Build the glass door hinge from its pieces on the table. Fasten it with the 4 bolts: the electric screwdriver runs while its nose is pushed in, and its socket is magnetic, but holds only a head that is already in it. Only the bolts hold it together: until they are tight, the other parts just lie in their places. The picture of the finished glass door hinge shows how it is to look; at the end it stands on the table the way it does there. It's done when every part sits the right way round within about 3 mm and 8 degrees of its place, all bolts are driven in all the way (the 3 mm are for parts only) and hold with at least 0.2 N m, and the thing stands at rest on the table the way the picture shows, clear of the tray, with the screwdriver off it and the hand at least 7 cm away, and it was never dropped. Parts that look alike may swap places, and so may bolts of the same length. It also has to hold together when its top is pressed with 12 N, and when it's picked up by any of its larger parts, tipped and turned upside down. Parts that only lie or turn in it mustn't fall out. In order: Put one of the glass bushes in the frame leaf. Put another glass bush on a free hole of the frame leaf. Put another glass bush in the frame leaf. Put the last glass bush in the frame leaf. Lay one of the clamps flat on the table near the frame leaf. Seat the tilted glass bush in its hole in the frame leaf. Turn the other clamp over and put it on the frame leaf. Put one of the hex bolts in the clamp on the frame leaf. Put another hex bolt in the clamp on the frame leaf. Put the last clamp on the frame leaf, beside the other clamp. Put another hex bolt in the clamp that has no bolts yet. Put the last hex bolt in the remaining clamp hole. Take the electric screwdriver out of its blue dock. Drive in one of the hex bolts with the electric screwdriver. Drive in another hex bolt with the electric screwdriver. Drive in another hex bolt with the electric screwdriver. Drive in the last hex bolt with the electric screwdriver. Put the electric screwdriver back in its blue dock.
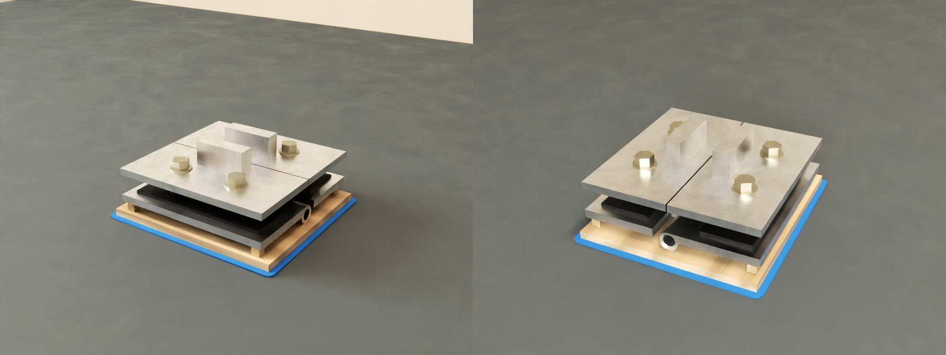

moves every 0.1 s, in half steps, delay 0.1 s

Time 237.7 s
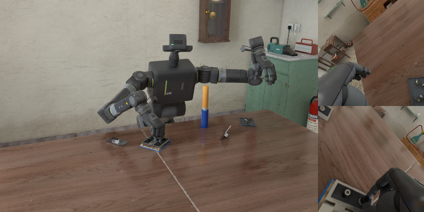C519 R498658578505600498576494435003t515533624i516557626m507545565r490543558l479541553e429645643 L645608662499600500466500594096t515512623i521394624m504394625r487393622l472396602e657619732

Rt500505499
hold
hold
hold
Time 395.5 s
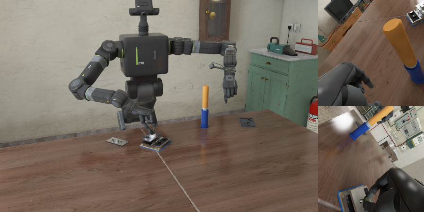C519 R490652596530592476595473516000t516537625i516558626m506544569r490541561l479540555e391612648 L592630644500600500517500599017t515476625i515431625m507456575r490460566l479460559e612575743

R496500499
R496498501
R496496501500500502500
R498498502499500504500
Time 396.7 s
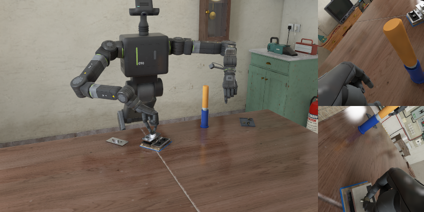C519 R491653596514595474598490517000t516537625i516558626m506544569r490541561l479540555e395607643 L592630644500600500517500599017t515476625i515431625m507456575r490460566l479460559e612575743

hold
hold
R500500502500500502500
R500502502499500504500
R502502502499500506500
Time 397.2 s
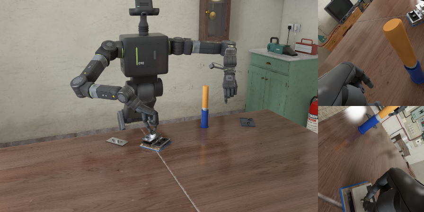C519 R491653596513596474598491517000t516537625i516558626m506544569r490541561l479540555e395607643 L592630644500600500517500599017t515476625i515431625m507456575r490460566l479460559e612575743

R502502502497500506500
R502504502497500506500
R502504502499500506500
hold
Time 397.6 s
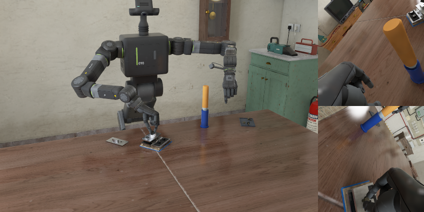C519 R492654596510596472598495517000t516537625i516558626m506544569r490541561l479540555e396607642 L592630644500600500517500599017t515476625i515431625m507456575r490460566l479460559e612575743

R500498500500500502500t501504499i500496499
Rt500502500i500499500
Rt500499500i500501500
Rt500499500i500501500
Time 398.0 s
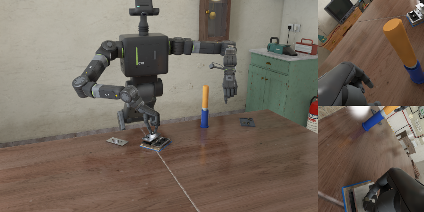C519 R492654596507596472599497517000t515536625i516558626m506544569r490541561l479540555e397607641 L592630644500600500517500599017t515476625i515431625m507456575r490460566l479460559e612575743

Rt500498500i500502500
R498498502t500498500i500503500
Rt500497500i499504500
Rt500497500i499502500m500500502r500500502l500500502
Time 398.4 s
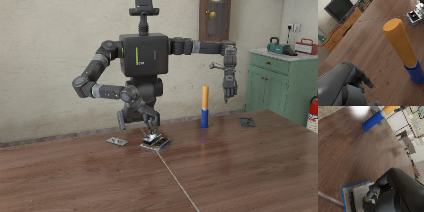C519 R492654596507596472599497517003t515534625i516561626m506544569r490541561l479540555e397607641 L592630644500600500517500599017t515476625i515431625m507456575r490460566l479460559e612575743

Rm500499503r500499503l500499502
Rt500499499m500499504l500499503
Rm500500502r500500502
Rm500500502r500500502l500500502
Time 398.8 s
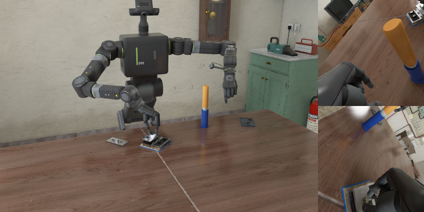C519 R492654596507596472599497517006t515532625i515562626m506543572r490540564l478539558e397607641 L592630644500600500517500599017t515476625i515431625m507456575r490460566l479460559e612575743

Rm500501502
Rr500500502
hold
R498496502
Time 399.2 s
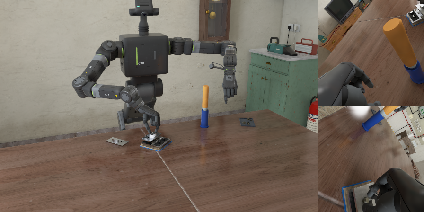C519 R492654596507596472599497517006t515532624i515562626m506544574r490540566l478539559e397607641 L592630644500600500517500599017t515476625i515431625m507456575r490460566l479460559e612575743

R498492502
R498488502
R498484500
R498476500
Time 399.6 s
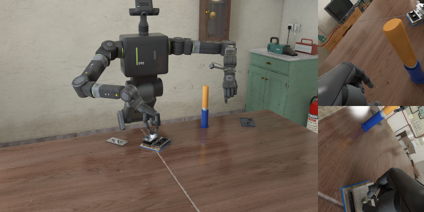C519 R492653596507596472599497517006t515532624i515562626m506544574r490540566l478539559e397606641 L592630644500600500517500599017t515476625i515431625m507456575r490460566l479460559e612575743

R498470502t500499500
R498466502
R498466502
R498470502
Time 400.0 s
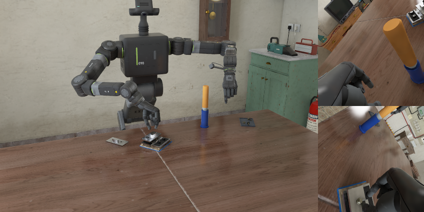C519 R492647596507596472599497517007t515531624i515562626m506544574r490540566l478539559e397604640 L592630644500600500517500599017t515476625i515431625m507456575r490460566l479460559e612575743

R496478501
hold
hold
hold
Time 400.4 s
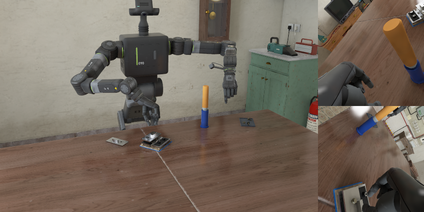C519 R491644596507596472599497517007t515531624i515562626m506544574r490540566l478539559e396603640 L592630644500600500517500599017t515476625i515431625m507456575r490460566l479460559e612575743

hold
hold
hold
R498496502
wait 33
Lt500499500
R492496501500502500500t500495500i500506499 L504500503500502500500t500494500i500505500
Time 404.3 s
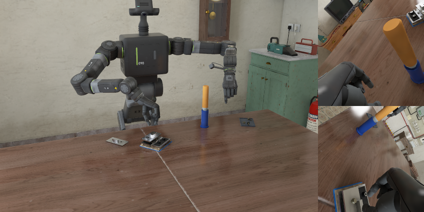C519 R491644596507596472599497517007t515531624i515562626m506544574r490540566l478539559e396603640 L592630644500600500517500599017t515476625i515431625m507456575r490460566l479460559e612575743

R480494497502506500500t500494500i500507499 L513504508500506500500
R462490494504514501500 L526514514500512500500t500495500i501505500
R447486492508522501500 L541524521500518500500t500496499i501504499m500500499
R427482487510530502500 L559532525500522500500t500490497i501510497m500500497r500500498l500500498
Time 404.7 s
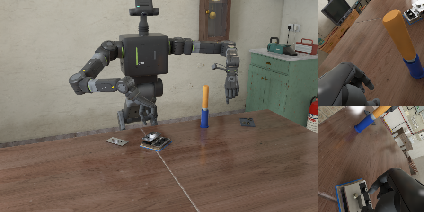C519 R485642595504597475600497508016t515525624i515569625m506544574r490540566l478539559e392602641 L597633646500600501524500597008t515470624i516436625m507456574r490460566l479460559e612575745

R415480485512534500500 L572536529500526500500t501485495i502514495r500500497
R405480483512536500500 L578538532500530500500t501489497i501511497m500500497l500500497
R403478485514536498500e437468529 L578538534498530500500t501495499i501504499m500500497r500500497
R399476483514538498500 L574538534498528500500t500499500i500501500m500500497r500500497l501500498
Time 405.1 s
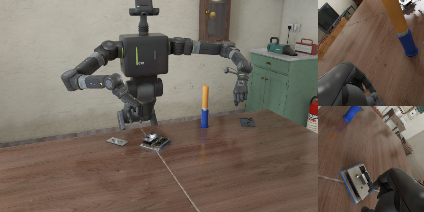C519 R469639592500598482599498486017t515525624i515569625m506544574r490540566l478539559e382599645 L611640652499600501540500591000t516459621i517447622m507456571r490460563l479460557e612577747

R398476478512538498500 L570534533500528498500t499510503i498490503m500501503r500499503l500501503
R402480479512536498500 L558528529500524498500
R406480481511536496500 L551524526500520500500e499508478
R414480483511534496500 L537520520500516500500m499499502r500500502
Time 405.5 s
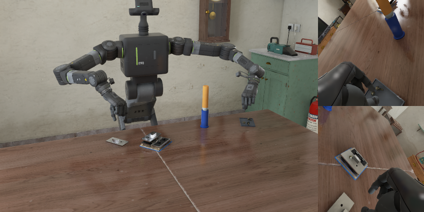C519 R446635588498600492590498457017t515525624i515569625m506544574r490540566l478539559e368591654 L626648659499600500557500582005t515468624i515438625m507457573r490459565l479461559e612580743

R420480482511530496500 L526512512500510498500
R430484481509528495500 L515506506500506498500
R442490485507524497500
R455492491505518497500
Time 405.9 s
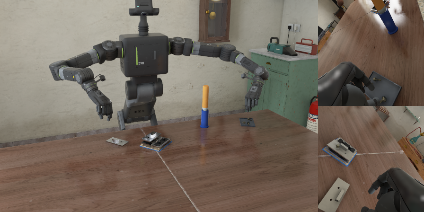C519 R431632585501600499580499440017t515525624i515569625m506544574r490540566l478539559e362587659 L630650660500600500562500579007t515469624i515437625m506456574r491460566l479461559e612581740

R468492495504512499500
R480494499
R492496501500502500500
hold
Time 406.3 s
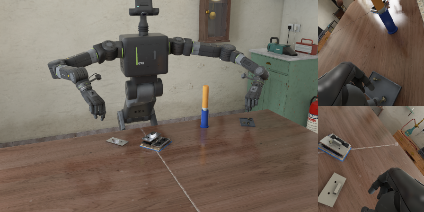C519 R427631584501600501576499435017t515525624i515569625m506544574r490540566l478539559e361586660 L630650660500600500562500579007t515469624i515437625m506456574r491460566l479461559e612581740

hold
hold
hold
hold
R500498500
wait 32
L500502502
L500508502
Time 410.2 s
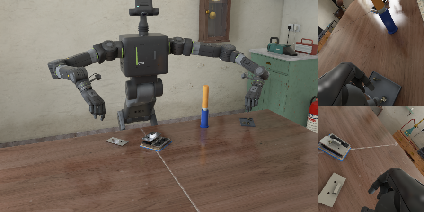C519 R427631584502600500576499435017t515525624i515569625m506544574r490540566l478539559e361586660 L630650660500600500562500579007t515469624i515437625m506456574r491460566l479461559e612581740

L500520500
L500528500
L500534500
L498534500500502500500
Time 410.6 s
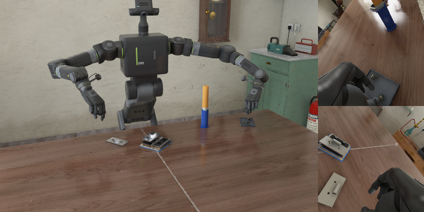C519 R427631584502600500576499435017t515525624i515569625m506544574r490540566l478539559e361586660 L630655660500600500561500579007t515469624i515437625m506456574r491460566l479461559e611583739

L498532500
L500526500
L500522500
L500516500
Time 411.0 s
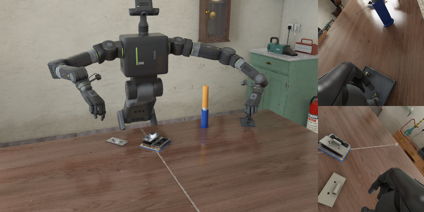C519 R427631584502600500576499435017t515525624i515569625m506544574r490540566l478539559e361586660 L630662660500600501562500578007t515469624i515437625m506456574r491460566l479461559e610586736

L500512502
L500506500
hold
L500502502
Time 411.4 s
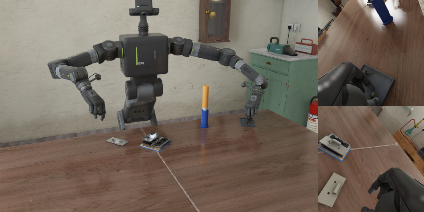C519 R427631584502600500576499435017t515525624i515569625m506544574r490540566l478539559e361586660 L630663660500600500562500578007t515469624i515437625m506456574r491460566l479461559e610587736

Lt500498500
Lt500494500i501504500
hold
Lt500494500i501505500
Lt500497499i500501499
L498504500t500496498i500502499m500500498r499500498l500499499
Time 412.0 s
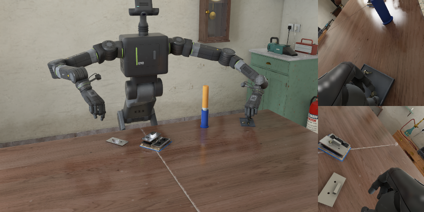C519 R427631584502600500576499435017t515525624i515569625m506544574r490540566l478539559e361586660 L630663660500600500562500578003t515466625i516440626m506456574r491460566l479461559e610587736

Lt500495498i500504499m500500497l500499498
Lr500500497
Lm500501498
hold
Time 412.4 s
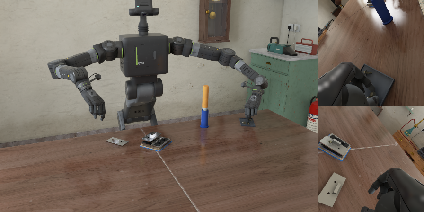C519 R427631584502600500576499435017t515525624i515569625m506544574r490540566l478539559e361586660 L630663660500600500562500578001t515465624i516441625m506456572r490460564l478460557e610587736

Ll501500499
hold
Lm500500499
hold
L500502502
L502500502
L502494502
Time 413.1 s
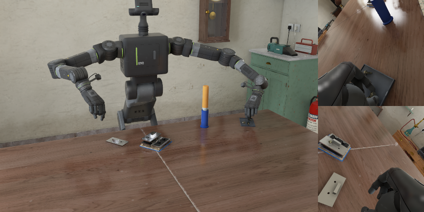C519 R427631584502600500576499435017t515525624i515569625m506544574r490540566l478539559e361586660 L630663660500600500562500578001t515465624i516441625m506456570r490460563l479460556e610587736

L502486502t501496499
L498470500
L495452495500498500500
L491432495500496500500
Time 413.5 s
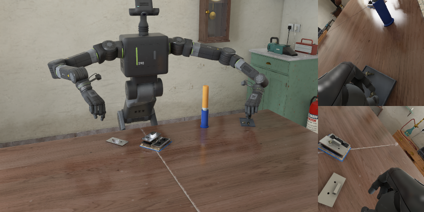C519 R427631584502600500576499435017t515525624i515569625m506544574r490540566l478539559e361586660 L630660660500600500562500578001t515465624i516441625m506456570r490460563l479460556e611586737

L487414494500492500500
L481404495500490500500e507458531
L477400494500490500500
L473396492500488500500
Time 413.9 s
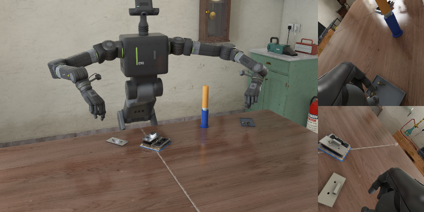C519 R427630584502600500576499435017t515525624i515569625m506544574r490540566l478539559e361585660 L627640658500600500557500582001t515465624i516441625m506456570r490460563l479460556e612577744

L472392488500488500500
L474386486500488502500
L476384488500488502500
L477386488500488500500
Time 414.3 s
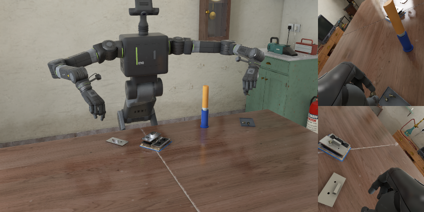C519 R427631584502600500576499435017t515525624i515569625m506544574r490540566l478539559e361585660 L622620656500600500550500586001t515465624i516441625m506456570r490460563l479460556e612573747

L475390490500488500500
L472394488500486500500
L468404487502484500500e500476488
L456420483500480500500
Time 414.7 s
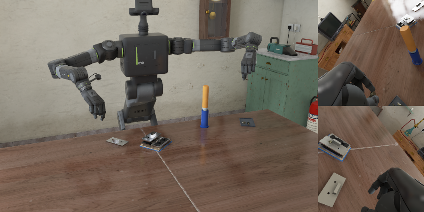C519 R427631584502600500576499435017t515525624i515569625m506544574r490540566l478539559e361585660 L616596653500600500540500592001t515465624i516441625m506456570r490460563l479460556e613568745

L443442477500474500500
L428464467500466500500
L415480459500458502500
L404488453500452502500e498486461
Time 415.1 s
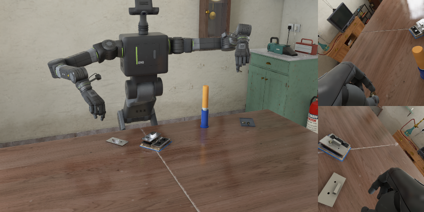C519 R427631584502600500576499435017t515525624i515569625m506544574r490540566l478539559e361585660 L602587646500600500518500598001t515465624i516441625m506456570r490460563l479460556e612566742

L398492454500450500500
L396492456500450500500
L399496458500450500500e486478419
L403494459498450500500
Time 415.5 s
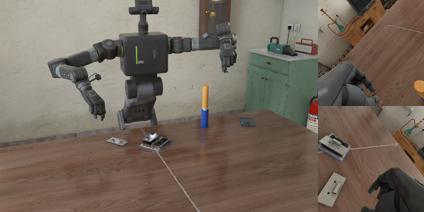C519 R427631584502600500576499435017t515525624i515569625m506544574r490540566l478539559e361584660 L584586638500600501487499599001t515465624i516441625m506456570r490460563l479460556e612563732

L403498461498448500500
L403502461500448502500e456472390
Re498502500 L401502457500450502500
L402502455500450500500e429470382
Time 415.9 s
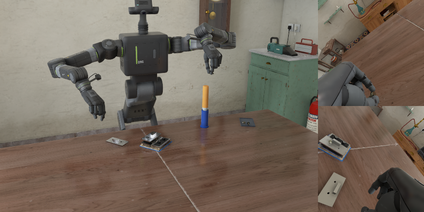C519 R427630584502600500576499435017t515525624i515569625m506544574r490540566l478539559e361584660 L564586629499600500453500588001t515465624i516441625m506456570r490460563l479460556e605558712

Re498510498 L409512458502454500500
L421510462498458500500e424468414
Re498512498 L437542474500466500500e435480435
L453540479498474500500
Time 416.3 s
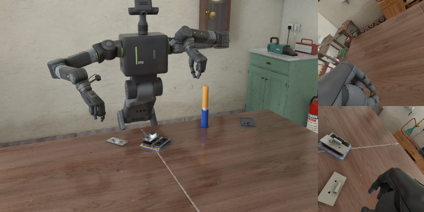C519 R427631584502600501576499435017t515525624i515569625m506544574r490540566l478539559e361585660 L545590620500600500428500569001t515465624i516441625m506456570r490460563l479460556e590554690

L469572489502484500500
L477570490498490502500e478528474
L484580498500490502500
L484578500500492500500
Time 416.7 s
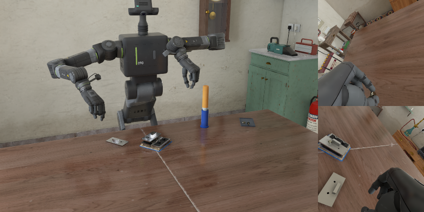C519 R427630584502600500576499435017t515525624i515569625m506544574r490540566l478539559e361584660 L538605616499600500420500560001t515465624i516441625m506456570r490460563l479460556e582557681

L484580502500492500500
L482578499498492500500
L484580496498490500500e477540478
L485578492500492500500
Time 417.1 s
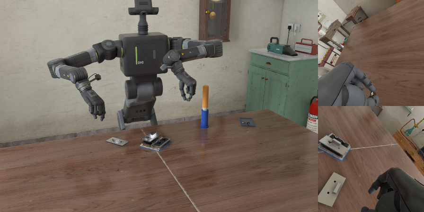C519 R427631584502600500576499435017t515525624i515569625m506544574r490540566l478539559e361585660 L535622616500600499416500555001t515464624i516441625m506456570r490460563l479460556e578566677

L485578490500492500500
L485572492500492502500
L484576496500490502500
L484576496498490500500e466542485
